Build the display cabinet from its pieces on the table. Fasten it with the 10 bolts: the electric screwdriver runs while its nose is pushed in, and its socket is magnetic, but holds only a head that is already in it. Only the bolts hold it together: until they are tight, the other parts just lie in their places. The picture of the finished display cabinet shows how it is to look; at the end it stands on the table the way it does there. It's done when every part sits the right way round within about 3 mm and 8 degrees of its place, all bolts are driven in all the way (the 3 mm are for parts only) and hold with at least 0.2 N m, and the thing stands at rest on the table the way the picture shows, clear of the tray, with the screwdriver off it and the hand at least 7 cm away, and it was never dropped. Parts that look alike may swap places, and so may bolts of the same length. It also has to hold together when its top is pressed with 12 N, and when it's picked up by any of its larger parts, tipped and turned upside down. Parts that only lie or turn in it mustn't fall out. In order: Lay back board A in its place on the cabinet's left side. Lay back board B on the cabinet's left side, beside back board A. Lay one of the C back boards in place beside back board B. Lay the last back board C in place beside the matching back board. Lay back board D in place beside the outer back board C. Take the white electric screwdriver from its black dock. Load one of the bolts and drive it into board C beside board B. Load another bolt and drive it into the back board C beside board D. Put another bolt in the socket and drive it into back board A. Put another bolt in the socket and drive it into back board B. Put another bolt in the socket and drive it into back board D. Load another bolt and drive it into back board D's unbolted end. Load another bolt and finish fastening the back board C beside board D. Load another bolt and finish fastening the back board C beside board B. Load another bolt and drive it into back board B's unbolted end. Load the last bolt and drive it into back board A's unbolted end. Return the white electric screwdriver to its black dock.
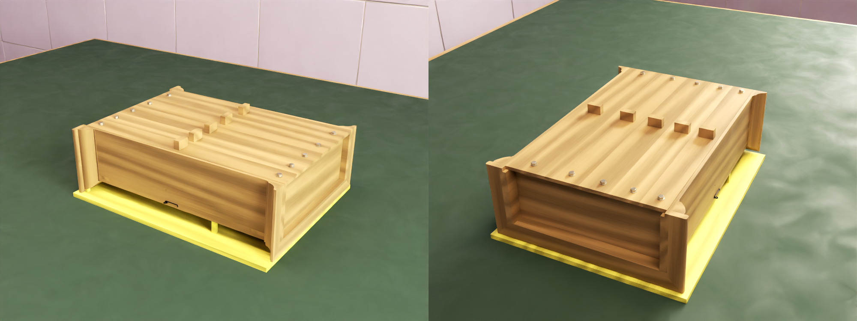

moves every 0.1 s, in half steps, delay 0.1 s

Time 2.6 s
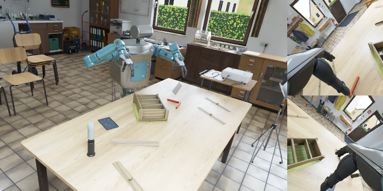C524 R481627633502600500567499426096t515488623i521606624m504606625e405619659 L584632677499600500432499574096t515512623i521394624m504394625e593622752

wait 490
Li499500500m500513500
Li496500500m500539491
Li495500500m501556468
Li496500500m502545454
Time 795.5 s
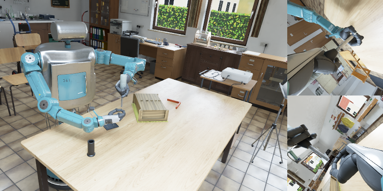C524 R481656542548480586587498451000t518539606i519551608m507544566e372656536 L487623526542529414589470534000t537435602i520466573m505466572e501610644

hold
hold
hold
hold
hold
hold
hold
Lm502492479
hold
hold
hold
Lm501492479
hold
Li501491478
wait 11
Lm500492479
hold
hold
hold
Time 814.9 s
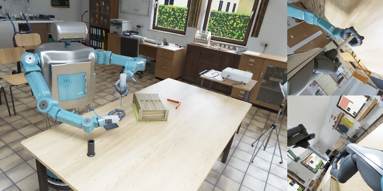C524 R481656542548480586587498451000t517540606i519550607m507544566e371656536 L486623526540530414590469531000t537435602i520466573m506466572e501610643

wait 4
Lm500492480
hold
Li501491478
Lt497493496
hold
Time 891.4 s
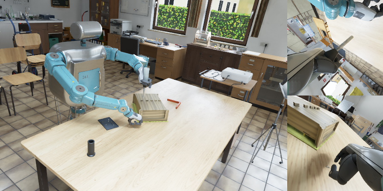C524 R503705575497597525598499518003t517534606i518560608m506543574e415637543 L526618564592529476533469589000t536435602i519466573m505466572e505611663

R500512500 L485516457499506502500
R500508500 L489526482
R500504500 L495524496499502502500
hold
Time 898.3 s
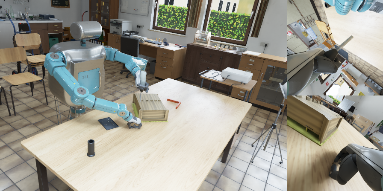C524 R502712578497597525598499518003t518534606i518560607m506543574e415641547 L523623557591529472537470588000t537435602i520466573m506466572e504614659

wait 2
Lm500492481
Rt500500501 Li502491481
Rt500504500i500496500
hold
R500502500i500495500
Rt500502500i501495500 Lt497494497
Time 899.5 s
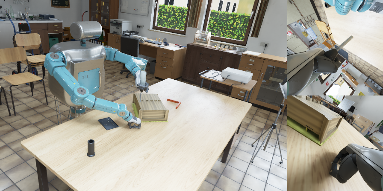C524 R502712578497597525598499518000t518539606i520552608m506543574e415641547 L523623557591529472537470588000t537435602i520466573m505466572e504614659

Rt500500499i500498499m500500498 Lt497495497
Rt500501499i500498498m500500497
R500498500t500502499i500497499m500500497 Lt497495497m501492482
R498490499m500500497
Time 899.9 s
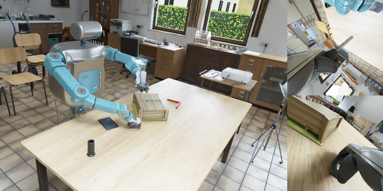C524 R502712578496597525598499518000t518539606i519552607m506543572e415641547 L523623557591529472537470588000t537434602i519466573m505466572e504614659

R500482500m500500497
R500476500m500500497 Lt497495497
R500482500t500503499m500500497
R500492500 Li502491481
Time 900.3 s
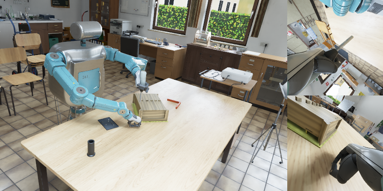C524 R502709578497597525598499518000t518538606i519551608m507544568e415639545 L523623557591529472537470588000t536434602i519466573m505466572e504614659

Rm500501498
hold
Rm500500499
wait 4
Lt497496498
Lm502492482
hold
hold
hold
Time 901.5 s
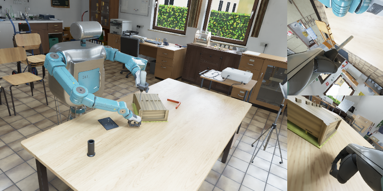C524 R502708578497597525598499518000t518539606i519551608m507544566e415639545 L523623557591529472537470588000t537435602i520466573m505466572e504614659

Li503491481
hold
Lm501492482
hold
hold
hold
hold
Li502491481m500492482
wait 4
Lt498496498
hold
hold
Rt500502499
Ri501497498
hold
hold
R500498500502502501500
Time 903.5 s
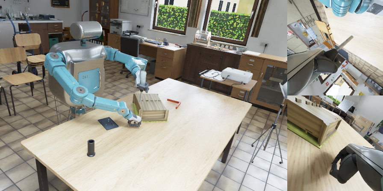C524 R502708578497597525598499518000t518539606i520551608m507544566e415639545 L523623557591529472537470588000t537435602i520466573m505466572e504614659

R506494500508506496500 L501498498
R513488500515512492500
R517482499522518490500 L499498497499502502500
R519476500527520490500 L498498499499504502500t497496497
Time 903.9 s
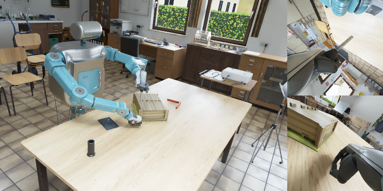C524 R505706578503594535599493510000t518539606i520551608m507544566e413641544 L523623556591529471537470588000t537435602i520466573m505466572e504614658

R517474499528520490500 L498500499502504501500
R516474497529520488500 L499500497502506501500i501490481
R515470494529520488500 L499498497499506502500m501492482
R513468494530518491500 L500498500499506502500
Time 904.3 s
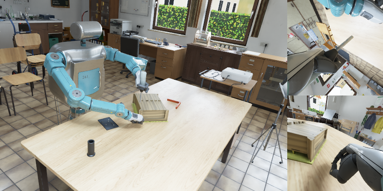C524 R509699578517583552599485492000t518539606i520551608m507544566e409644543 L523623556590529468541470586000t536434601i519466573m505466572e504614659

R511468493530516491500 L498498499501506503500
R509468492531516489500 L498496499502506501500t497496499
R507466492533514490500 L496496499500508500500
R508464490533514490500 L496498499499508502500
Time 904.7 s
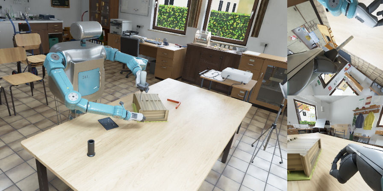C524 R511691577530567568595482477000t518539606i520551608m507544566e405649543 L523623555588529463545470584000t536435602i519466573m505466572e504614661

R506464487533514490500 L498500499501508503500i502490481
R504462487535512490500 L499498497502508501500
R500460487534510492500i500498498 L497498497500506500500
R500460487534508492500 L496498499499506502500
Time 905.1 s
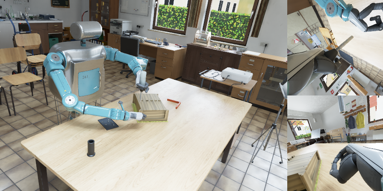C524 R513682575540546579591483463000t518539606i520551608m507544566e401654545 L522623554586529459549470581000t536435602i519466573m505466572e505614662

R499458485535508490500e489516509 L497500501501506503500
R499458485535506490500
R495456482535506490500 L498498499500504500500
R494458481537504491500 Li503491481
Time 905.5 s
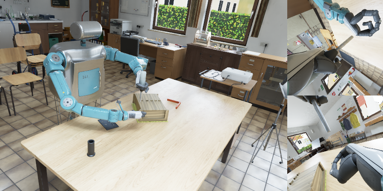C524 R513672571547522586588487455000t518539606i519552608m507544566e399657547 L522623554585529455552470580000t536435602i519466573m505466572e505613663

R492458479537502491500 L498500499501502503500t498495497
R490460478534502492500
R489460477534500492500
R487462477535500490500
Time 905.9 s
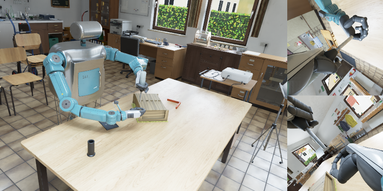C524 R511662567549496587587494451000t518539606i519552608m507544566e397660550 L522623554584530455553470579000t537435602i520466573m505466572e505613663

R485468480530498493500
R487478487521498494500
R494488494
R498496499504500499500
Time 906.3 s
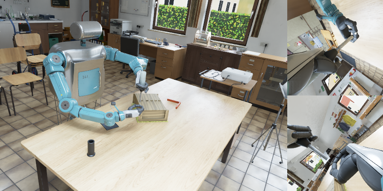C524 R508656563547480586587498451000t518539606i519552608m507544566e396662551 L522623554584530455553470579000t537435602i520466573m505466572e505613663

Li502490481
Lt497495497
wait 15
Li501490481
hold
hold
hold
hold
hold
hold
Li502490481
hold
hold
hold
hold
hold
hold
hold
hold
hold
hold
hold
Li503490481
hold
hold
hold
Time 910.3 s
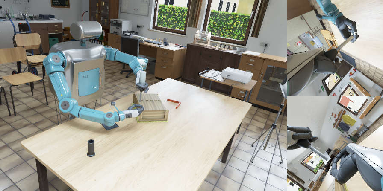C524 R508656563547479586587498451000t518539606i519552608m507544566e396662551 L522623554584530455553470579000t537435602i520466573m505466572e505613663

hold
L498502499500502500500
L496510499500506500500
L494516498501506503500
L494516498501504503500
L497510497
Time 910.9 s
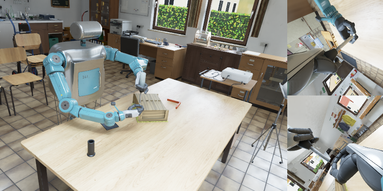C524 R508656563547479586587498451000t518539606i519552608m507544566e396662551 L521626554583530452556470577000t537435602i520466573m505466572e505615663

L500506500i502490482
L499504502500498500500
L499502502500496500500
L499500502501496503500
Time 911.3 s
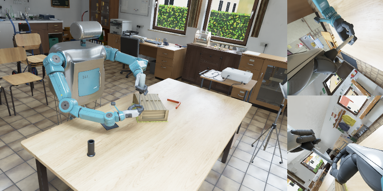C524 R508656563547479586587498451000t517539606i519552608m507544566e396662551 L521627554583529452555470578000t537435602i520466573m505466572e505616663

L499500502501496503500
hold
L499500502500496500500
L501500503
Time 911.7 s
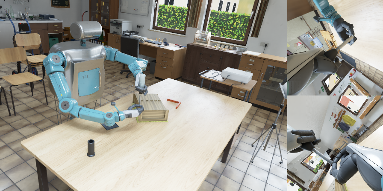C524 R508656563547479586587498451000t517539606i519552608m507544566e396662551 L521627554584530455553470579000t537435602i520466573m505466572e505616663

L502500501499496502500
L502496501
L500490500
L500484500
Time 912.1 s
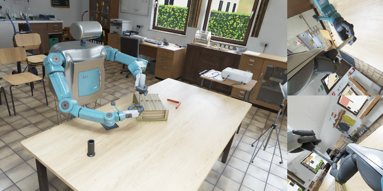C524 R508656563547479586587498451000t518539606i519552608m507544566e396662551 L522627554585530456552470580000t537435602i520466573m505466572e505616663

L500480500
L500478500502500501500
Rt500502499 L500480500
L500486500
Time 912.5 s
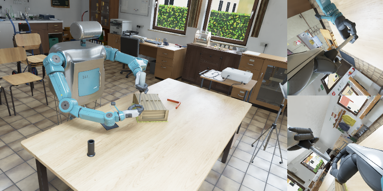C524 R508656563547479586587498451000t518540606i519550607m507544566e396662551 L522623554585530456552470580000t537435602i520466573m505466572e505614662

Ri500498500 L500492500
Lt498495497
hold
Rt500503499
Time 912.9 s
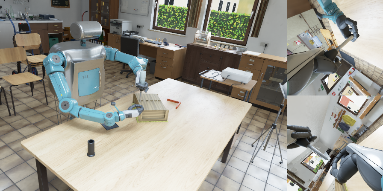C524 R508656563547479586587498451000t518540606i519550607m507544566e396662551 L522622554585530456552470580000t537435601i520466573m505466572e505613662

hold
hold
Li501490481
hold
Lt497495497
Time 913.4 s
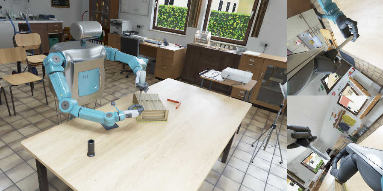C524 R508656563547479586587498451000t517540606i519550607m507544566e396662551 L522622554585530456552470580000t537435601i519466573m505466572e505613662

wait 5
Lt497495498i502491481
hold
hold
hold
hold
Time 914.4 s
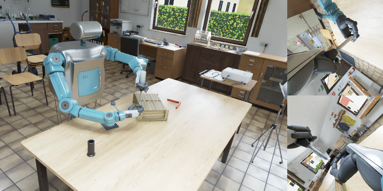C524 R508656563547479586587498451000t517540606i519550607m507544566e396662551 L522622554585530456552470580000t537435602i519466573m505466572e505613662

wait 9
Lt497494496i503491481
hold
hold
Lt497495497
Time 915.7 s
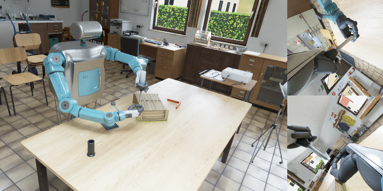C524 R508656563547479586587498451000t517540606i519550607m507544566e396662551 L522622554585530456552470580000t537434601i520466573m505466572e505613662

hold
hold
hold
hold
Li502490481
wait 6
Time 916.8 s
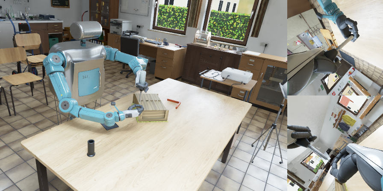C524 R508656563547479586587498451000t517540606i519550607m507544566e396662551 L522622554585530456552470580000t537434601i520466573m505466572e505613662

hold
hold
hold
Lt498496498
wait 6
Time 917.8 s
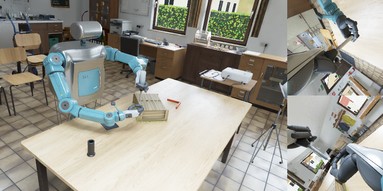C524 R508656563547479586587498451000t517540606i519550607m507544566e396662551 L522622554585530456552470580000t537435602i520466573m505466572e505613662

hold
hold
R497500497 L499500502
R484498478498500499500t500501499i500501499m500500502 L505510510504500501500
R469502460495498503500t500496500i499506500m500501504 L510520522506502502500t497496498
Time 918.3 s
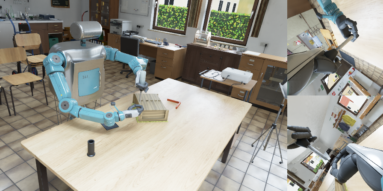C524 R507656562547480586587498451000t517540606i519550607m507544566e395662550 L522623555585530457552469580000t537435602i520466573m505466572e505614663

R454520468478488510500t500493501i499510501m500500504 L513530536510502503500
R441540493461478517500t500494501e454474434 L515536545511504504500
R437548517448472519500m500500502 L513540549511504504500
R441550533441470519500m500500502 L513542549511502504500
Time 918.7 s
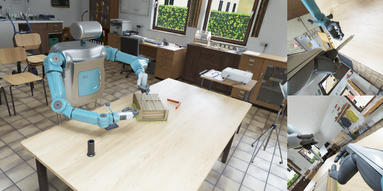C524 R495664560536507593593497464003t517534607i518560608m507544570e386657538 L525631564583534457554464576000t537435602i520466573m505466572e507615671

R441554544438470515500m499500504 L513542549512502502500
R442556548437468511500 L513540551512504502500
R443554551437468507500 L513536551512504502500
R445554551436468504500m500500501 L515534549512504502500
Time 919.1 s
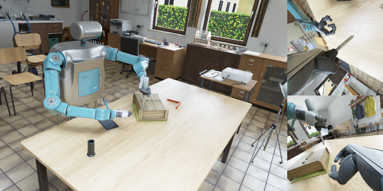C524 R482678570513552584599494488004t517533607i518560608m506544574e381650529 L528640575582538458556458572000t537435602i520466573m505466572e508617681

R445556553437470500500e494466473 L516536547512504502500i501490482
R441558557436470496500 L516540547512502502500
R436560559437468492500 L513540549512502502500
R439558558441470489500 L510542547512502502500e496498537
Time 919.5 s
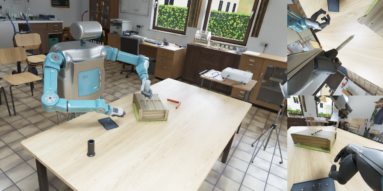C524 R468692580499585552599493514004t517533607i518561608m506544574e379645525 L532649585581541459558453566000t537435602i519466573m505466572e507618690

R452554543452476486500 L508542534508502502500t497496498
R465552529466482489500 L507538517506502502500
R479546514481490494500 L503530505
R490532505 L500520500i502491481
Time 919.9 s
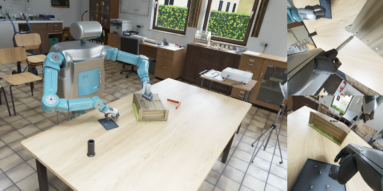C524 R460704586500596527595492529004t517533607i518561608m506544574e378649528 L533657590581543460559450564000t536435602i519466573m505466572e507619694

R497518501 L498510499
hold
hold
hold
hold
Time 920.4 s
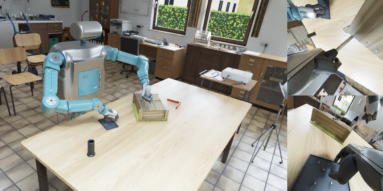C524 R460706586500596527595492530004t517533607i518561608m506544574e377650528 L533659590581543460559450564000t536435602i519466573m505466572e506620694

hold
Li503490482
hold
hold
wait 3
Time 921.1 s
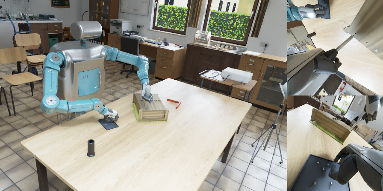C524 R460706586500596527595492530004t517533607i518561608m506544574e377650528 L533659590581543460559450564000t537435602i520466573m505466572e506620694

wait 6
Lt498496498
Li502491481
hold
hold
hold
hold
